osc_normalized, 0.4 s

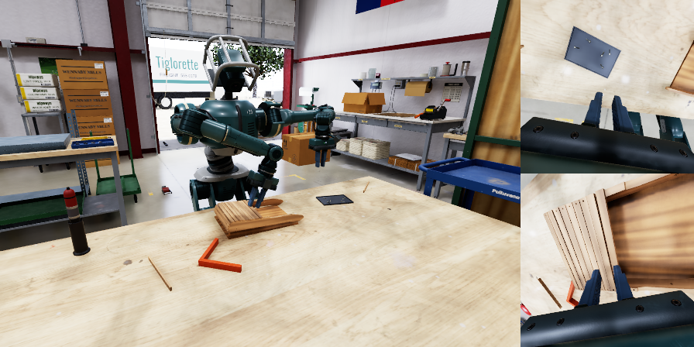R 413 -64 88, -3 -37 -93, 6 93 -37, 23. L 320 328 172, 0 -1 -100, -7 -100 1, 18. Base. Camera 1267 -503 512, -84 46 -30, 48 88 1

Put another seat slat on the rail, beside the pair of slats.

[0.183, -0.389, 0.142, 0.122, 0.014, 0.082, 0.38, 0.000, 0.000, 0.000, 0.000, 0.000, 0.000, 0.66, 0.000, 0.000, 0.000]
